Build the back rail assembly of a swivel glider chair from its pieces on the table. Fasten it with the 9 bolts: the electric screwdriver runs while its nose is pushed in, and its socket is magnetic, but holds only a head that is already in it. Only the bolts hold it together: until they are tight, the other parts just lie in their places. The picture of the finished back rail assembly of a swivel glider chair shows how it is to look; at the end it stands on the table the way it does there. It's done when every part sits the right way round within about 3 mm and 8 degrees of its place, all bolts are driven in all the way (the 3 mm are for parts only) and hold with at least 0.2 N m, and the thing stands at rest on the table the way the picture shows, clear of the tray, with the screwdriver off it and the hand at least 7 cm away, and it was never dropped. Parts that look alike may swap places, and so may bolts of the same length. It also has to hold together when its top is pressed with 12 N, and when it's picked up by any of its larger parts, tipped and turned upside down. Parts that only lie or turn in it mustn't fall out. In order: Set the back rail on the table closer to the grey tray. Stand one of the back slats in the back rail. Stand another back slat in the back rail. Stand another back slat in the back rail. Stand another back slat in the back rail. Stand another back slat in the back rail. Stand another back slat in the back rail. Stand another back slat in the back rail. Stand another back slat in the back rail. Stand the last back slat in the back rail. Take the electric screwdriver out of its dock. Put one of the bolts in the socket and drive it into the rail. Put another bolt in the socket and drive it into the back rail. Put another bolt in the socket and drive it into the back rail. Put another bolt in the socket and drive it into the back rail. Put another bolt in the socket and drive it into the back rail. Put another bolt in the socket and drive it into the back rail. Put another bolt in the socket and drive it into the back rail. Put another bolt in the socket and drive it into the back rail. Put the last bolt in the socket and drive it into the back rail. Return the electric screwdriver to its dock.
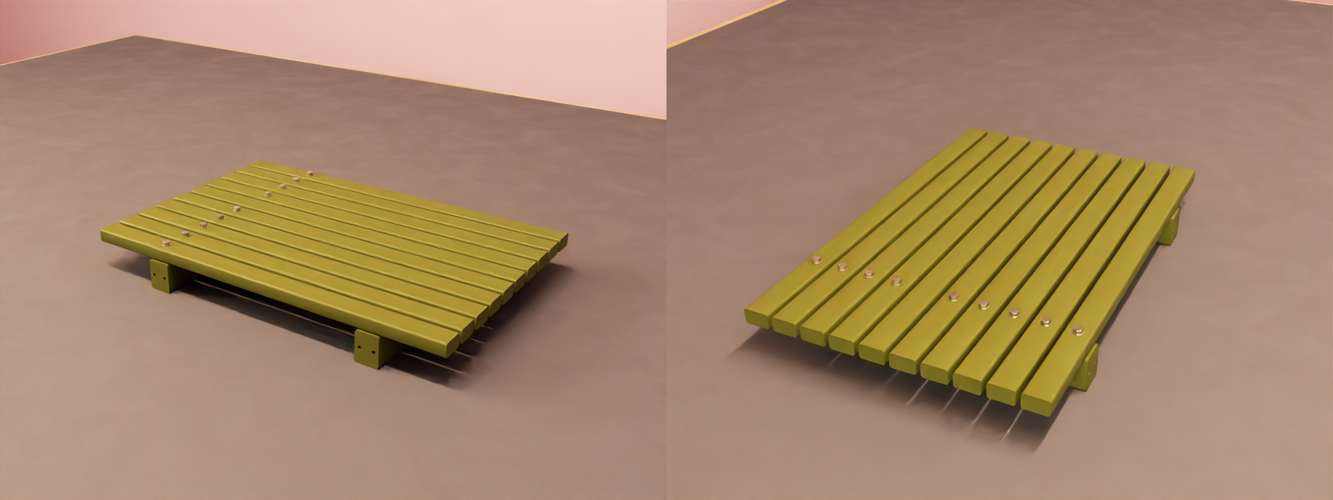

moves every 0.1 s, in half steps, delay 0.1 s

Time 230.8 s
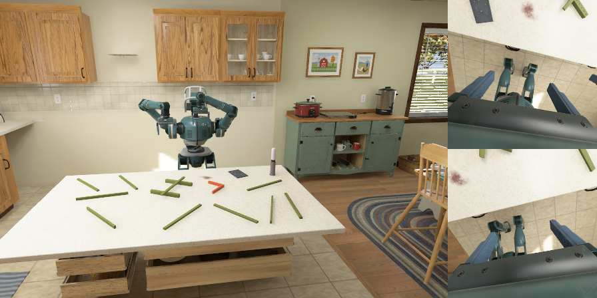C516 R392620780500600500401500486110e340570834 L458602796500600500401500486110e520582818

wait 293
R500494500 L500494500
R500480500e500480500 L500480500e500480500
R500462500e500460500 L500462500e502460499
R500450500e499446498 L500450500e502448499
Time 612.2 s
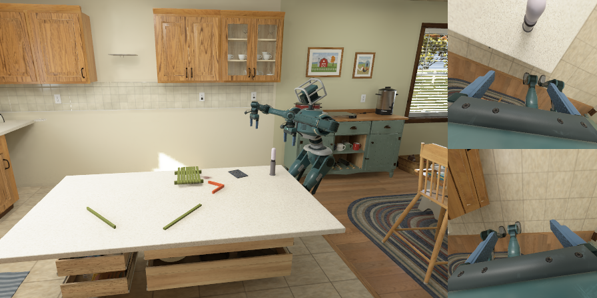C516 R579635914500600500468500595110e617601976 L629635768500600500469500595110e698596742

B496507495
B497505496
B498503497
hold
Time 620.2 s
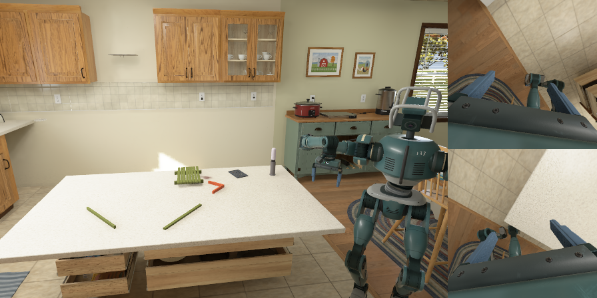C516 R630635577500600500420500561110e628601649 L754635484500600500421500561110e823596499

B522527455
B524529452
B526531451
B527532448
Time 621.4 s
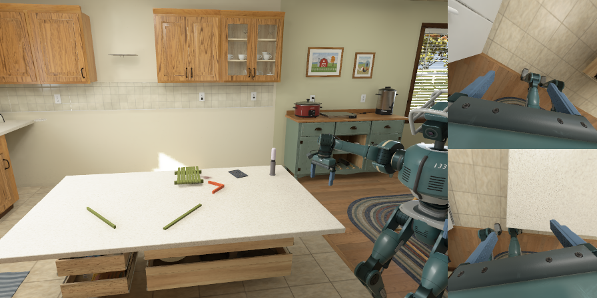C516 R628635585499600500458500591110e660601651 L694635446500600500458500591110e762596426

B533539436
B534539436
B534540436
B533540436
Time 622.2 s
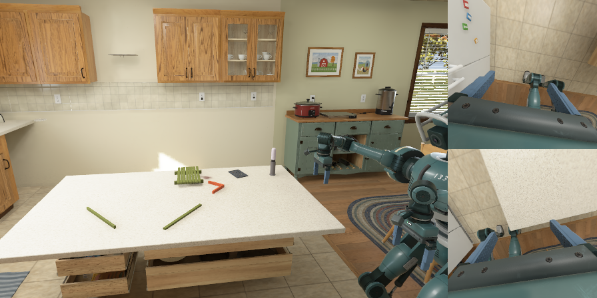C516 R629635592500600500496500600110e683601641 L636635438501600500497500600110e695596394

B530536442
B529534443
B528533446
B527532448
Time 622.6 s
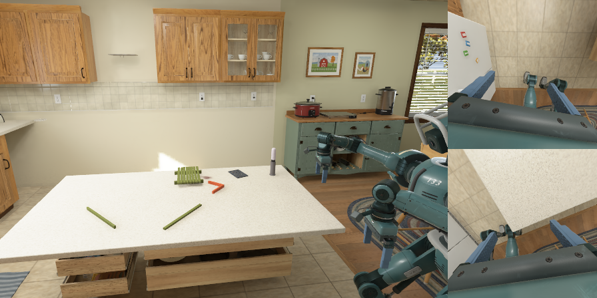C516 R631635595500600500513500599110e692601634 L612635442501600500514500599110e662596389

B525531451
B524529453
B522527456
B521525459
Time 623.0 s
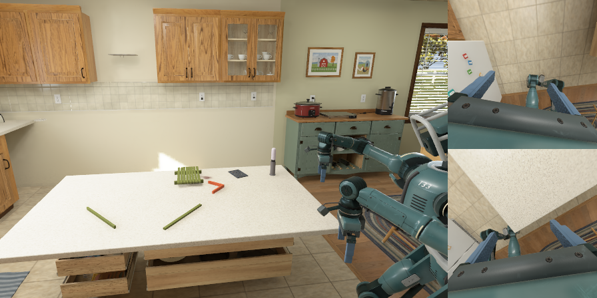C516 R632635597500600500527500596110e698601627 L592635448501600500527500596110e635596388

B519523463
B517522466
B515519470
B513517473
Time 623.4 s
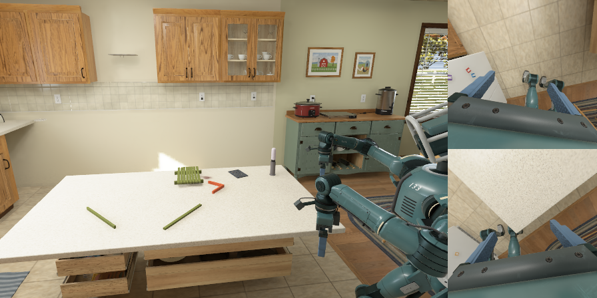C516 R633635598500600500536500593110e702601621 L579635453501600500536500593110e615596390

B512515476
B510513480
B508510484
B505507489
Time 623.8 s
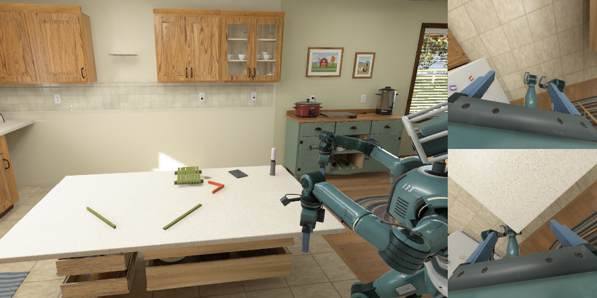C516 R634635599500600500542500591110e704601618 L571635458501600500542500591110e603596393

B504505492
hold
B502501499
B504503500
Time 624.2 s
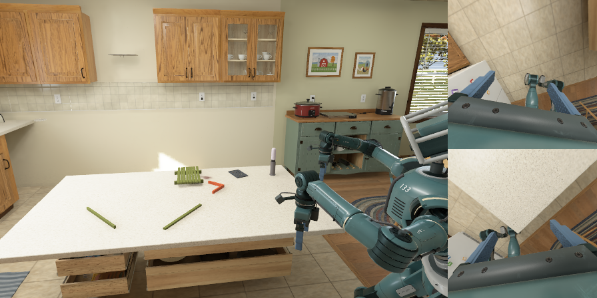C516 R634635599500600500543500590110e705601617 L568635460501600500544500590110e600596393

B509506500
B514510499
B519513499
B523516499
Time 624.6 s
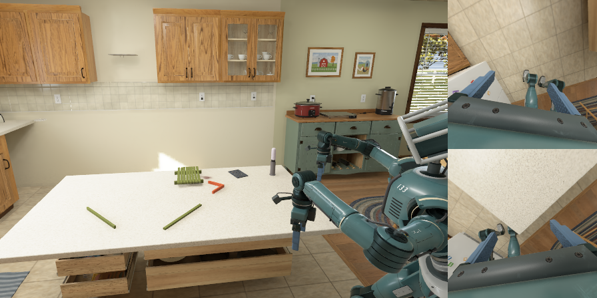C516 R630635599500600500544500590110e699601616 L563635459500600500544500590110e593596393

B527518499
B531521498
B535523498
B538526498
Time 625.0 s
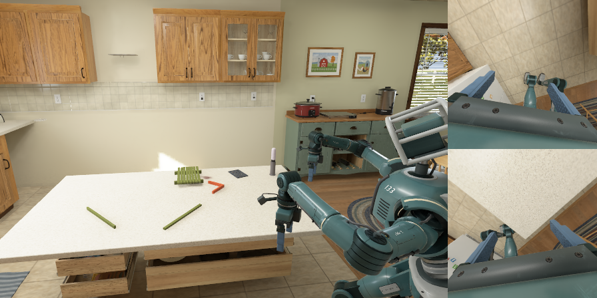C516 R616635597500600500544500590110e684601614 L549635457500600500545500590110e577596391

B542528498
B545530498
B548532498
B550534497
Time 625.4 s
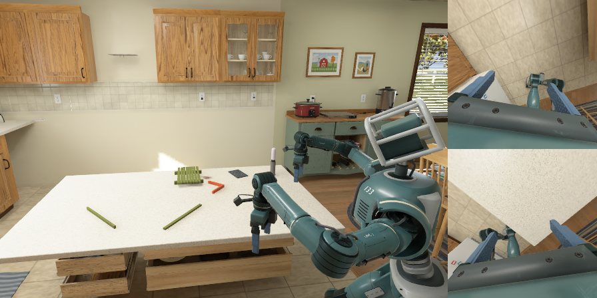C516 R595635594500600500544500590110e662601610 L527635455500600500545500589110e554596388

B553536497
B555537497
B557538497
B558539497
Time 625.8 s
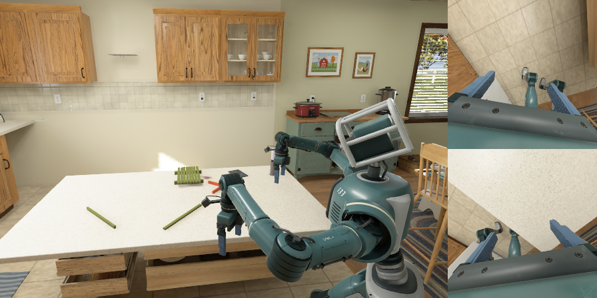C516 R568635591500600500545500589110e636601607 L499635453501600500546500589110e526596385

B559540497
B559540497
B559540497
B560540497
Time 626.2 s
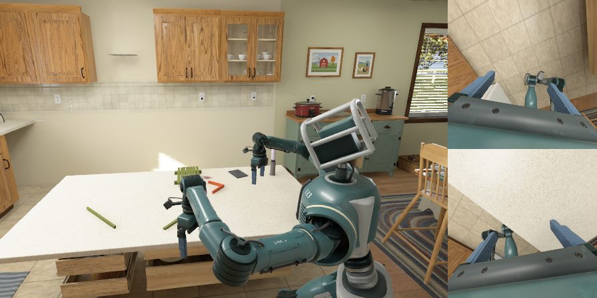C516 R539635588500600500546500589110e607601603 L469635450501600500547500588110e495596383

B560540497
B560540497
B558539497
B557539497
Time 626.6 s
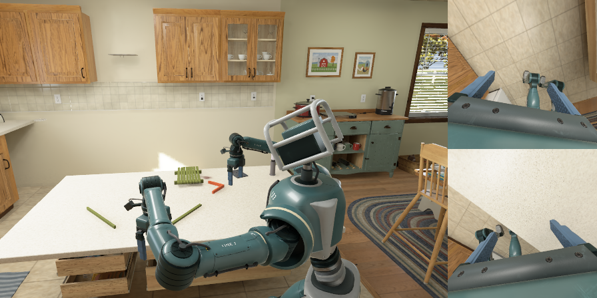C516 R506635585500600500547500588110e577601599 L435635447501600500548500588110e464596380

B554537498
B552536498
B551534498
B549532497
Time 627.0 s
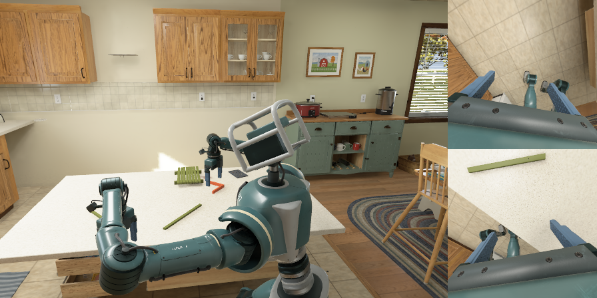C516 R483635582500600500547500588110e551601596 L411635445501600500548500588110e436596378

B545530497
B542529498
B539526498
B536524498
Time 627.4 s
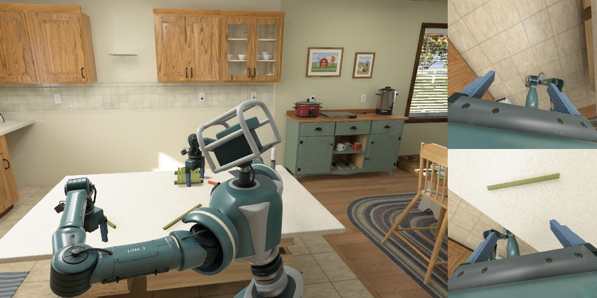C516 R461635580500600500548500588110e530601594 L388635444501600500549500587110e414596376

B532521498
B527519499
B523516499
B518513499
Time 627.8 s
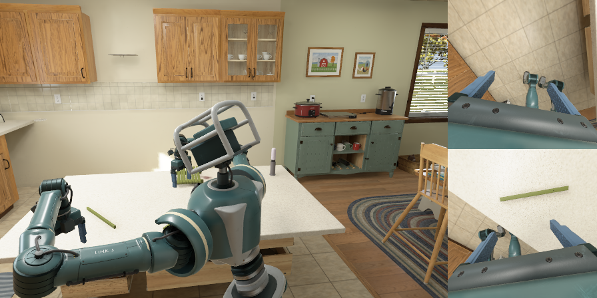C516 R446635579500600500548500587110e516601592 L372635443501600500549500587110e399596375

B514509499
B510507500
B506504500
hold
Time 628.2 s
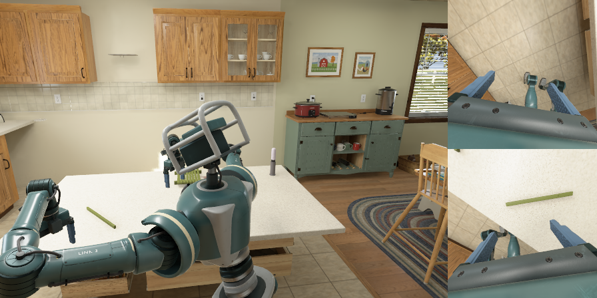C516 R440635579500600500549500587110e511601592 L366635443501600500549500587110e393596375

hold
hold
hold
hold
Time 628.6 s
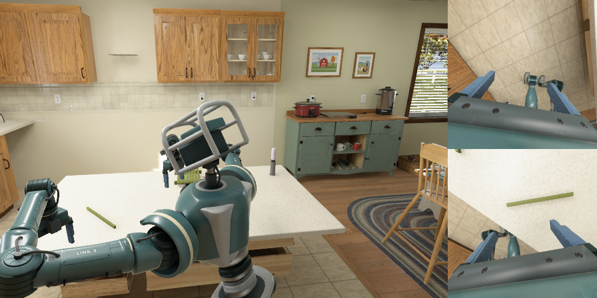C516 R440635579500600500549500587110e511601592 L365635443501600500549500587110e393596375

hold
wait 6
B501503495
B503507486
B506512476
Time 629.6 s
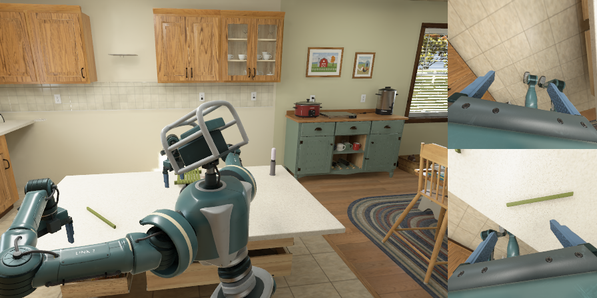C516 R441635579500600500551500586110e512601591 L363635445500600500552500586110e390596376

B509516467
B512520459
B514523451
B515527444
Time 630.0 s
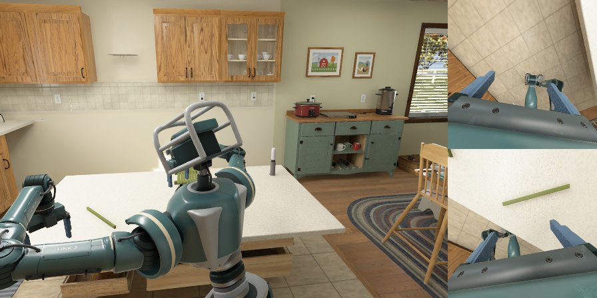C516 R447635580500600500560500580110e519601584 L355635455501600500560500580110e374596384

B517530437
B519533432
B520534428
B521535425
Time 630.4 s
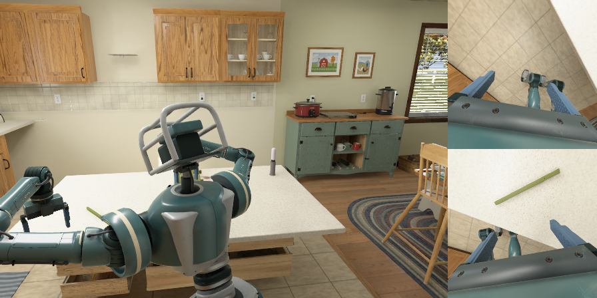C516 R460635579500600501576500565110e530601569 L342635479501600500577500564110e348596402

B522536423
B522537422
B522537422
B521536424
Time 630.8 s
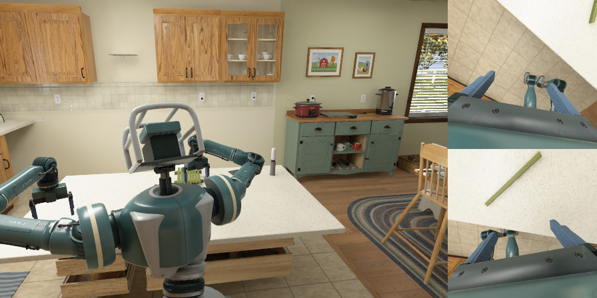C516 R471635577500600501588500548110e538601550 L335635501501600500588500547110e323596429

B521535426
B519533430
B518531435
B516528441
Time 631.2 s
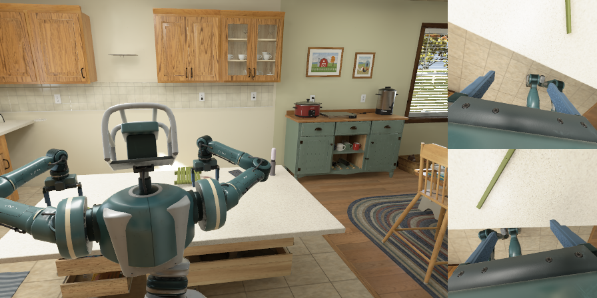C516 R481635572500600500596500529110e542601532 L333635526500600499596500528110e306596459

B514525448
B512522455
B510518464
B507514472
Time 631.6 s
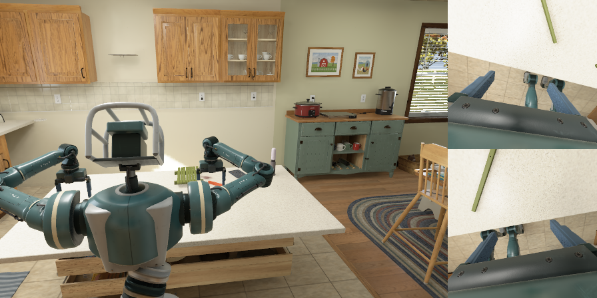C516 R488635567500600500599500514110e542601519 L335635544500600499599500514110e298596479

B504509481
B502504491
hold
hold
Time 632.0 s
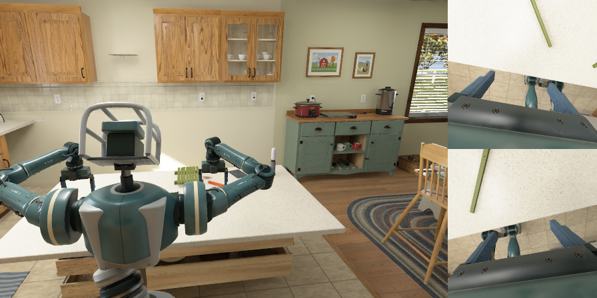C516 R489635566500600500599500512110e542601516 L336635547500600499599500511110e297596484

hold
hold
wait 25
R498502501500506500480
R495504502500516500500
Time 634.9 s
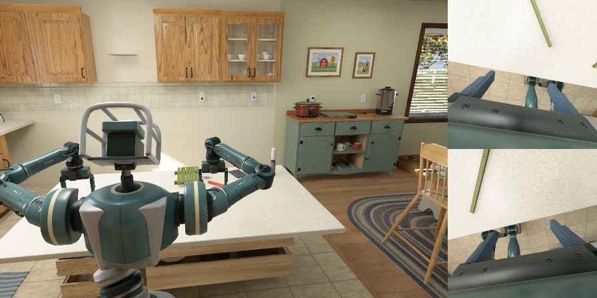C516 R489635566500600500599500512110e542601516 L336635547500600500599500511110e297596484

R487510506500534500500
R481516511500554500500
R475520513500568500500
R474522516500576500500
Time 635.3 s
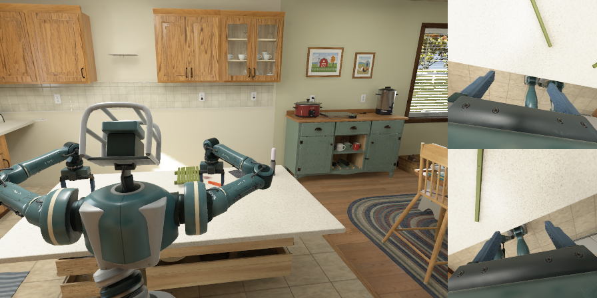C516 R486637568500600500598500482090e539601519 L336635546500600500599500511110e297596484

R474520516500578500500
R474518516500580500500
R474520516501580502500e483496516
R474522516501580502500
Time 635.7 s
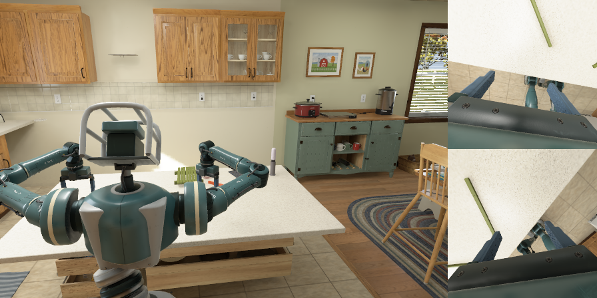C516 R480642571501600500572499431090e536602523 L336635547500600500599500511110e297596484

R474522514500580500500
R471522513500580500500
R469520514500580500500
R473520517500580500500
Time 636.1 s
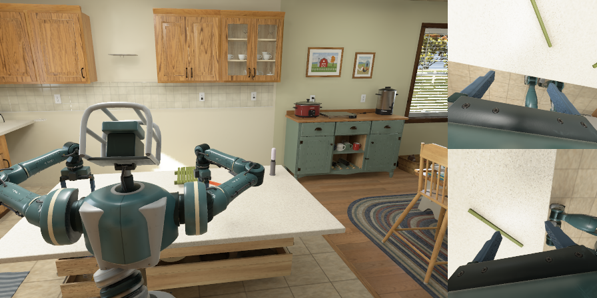C516 R475646574500600500522500402090e531602527 L336635547500600500599500511110e297596484

R473520517500580500500
R472522515502580499500e479498516
R471522513502580499500
R471522513501580502500
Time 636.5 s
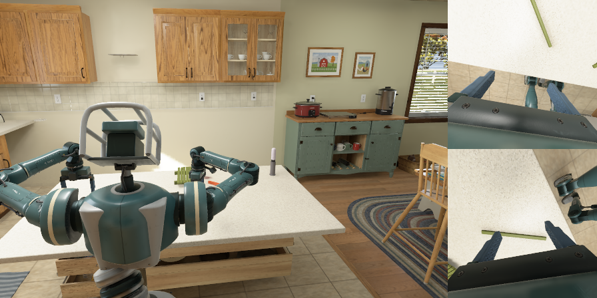C516 R469651578501600500464500407090e526603531 L336635547500600500599500511110e297596484

R474524514501580502500
R475524513500580500500
R475522512500578500500
R473522512500580500500
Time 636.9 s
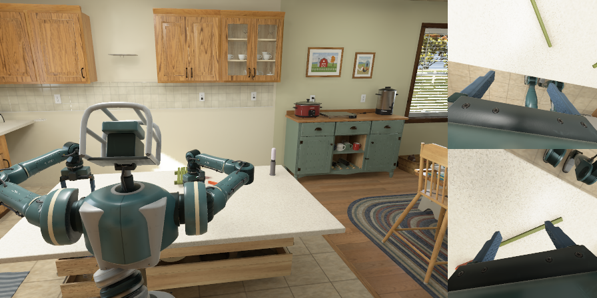C516 R463656581500600500418500442090e522604535 L336635547500600500599500511110e297596484

R474522514500580500500
R474520516500580500500
R476520515500578500500e475500513
R475520513500578500500
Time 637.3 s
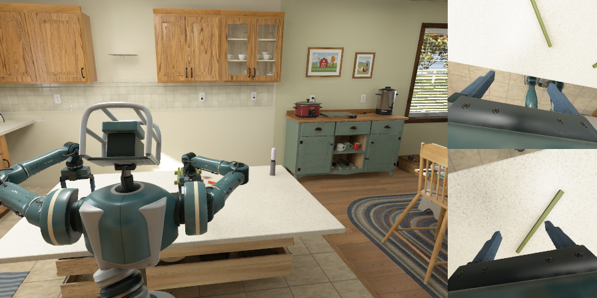C516 R457661584500600500400500504090e516606538 L336635547500600500599500511110e297596484

R477518513502572499500
R481516511502560499500
R484512509500544500500
R492510506500532500500
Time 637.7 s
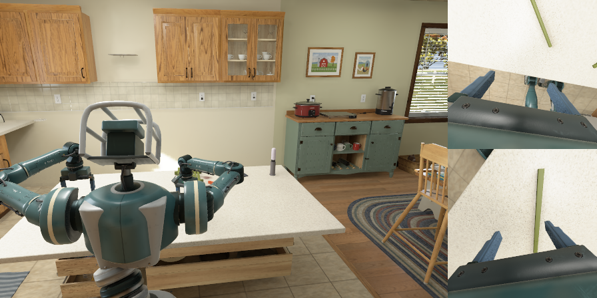C516 R453664587501600500412500547090e512607540 L336635546500600500599500511110e297596484

R495506502500520500500
hold
hold
hold
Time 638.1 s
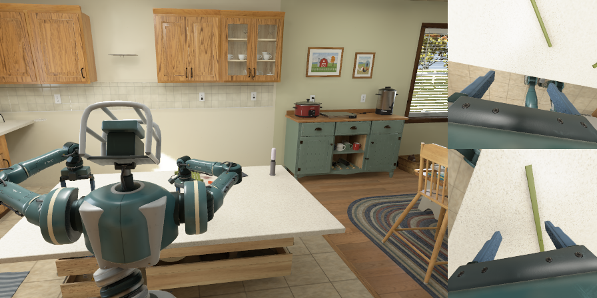C516 R452665587501600500416500555090e511607540 L336635547500600500599500511110e297596484

hold
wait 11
R501502506500500500460
R504510518500500500460
R507522534500500500460
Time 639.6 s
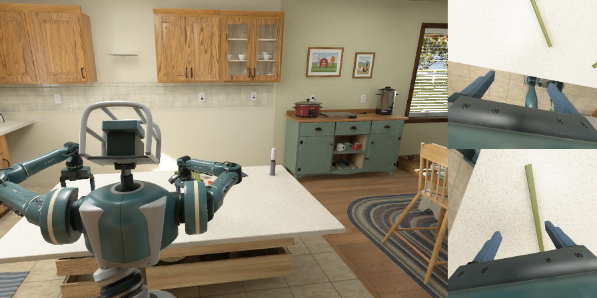C516 R453666588501600500416500554090e510607541 L336635546500600500599500511110e297596484

R511536557
R510548575
R509558586
R510562584503500501460
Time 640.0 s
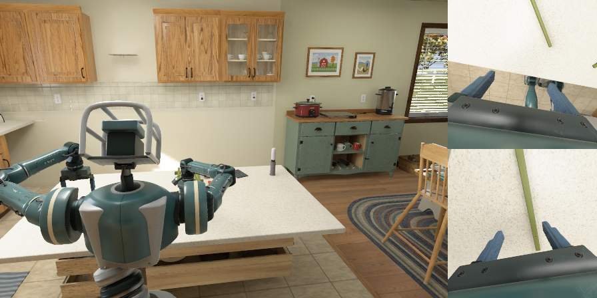C516 R455675603500600499416501554071e500613544 L336635547500600500599500511110e297596484

R510564570
R512562550
R505556526
R501548511
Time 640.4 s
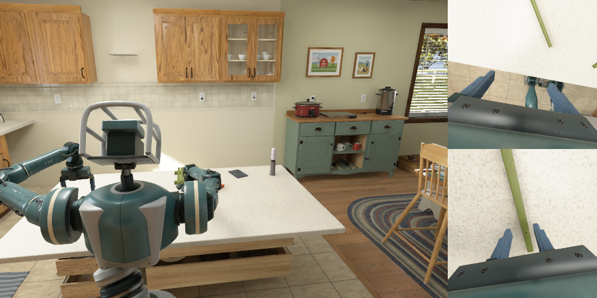C516 R457688613500600500416500554040e486620545 L336635547500600500599500511110e297596484

R500534504
R499522503
R498510501
hold
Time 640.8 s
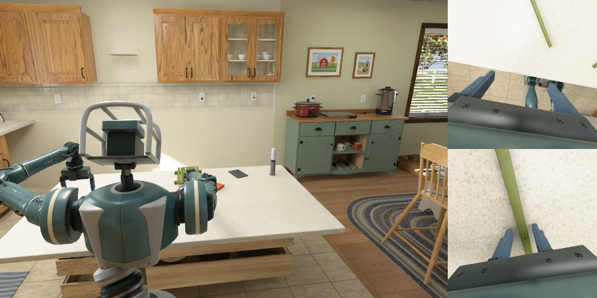C516 R456693614500600500416500554040e483623545 L336635547500600500599500511110e297596484

hold
R503500501500500500460
hold
R500500500
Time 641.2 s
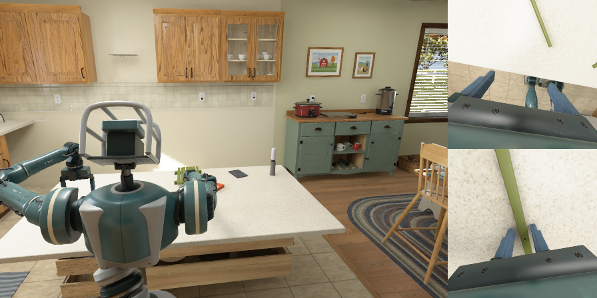C516 R457693614500600501416500554020e483623545 L336635547500600500599500511110e297596484

hold
hold
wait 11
R500498500 L501502502500500500460
R500486500 L499510512500494500460
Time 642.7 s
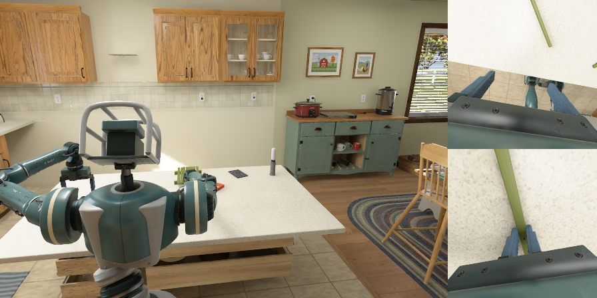C516 R456693614500600500416500554017e483623545 L336635547500600500599500511110e297596484

R502470499500496500500 L499522527500488500460
R505450491500478500500 L496540550500478500460
R511438482500458500500 L494556569500470500460
R519442474500440500500 L495566579500466500460
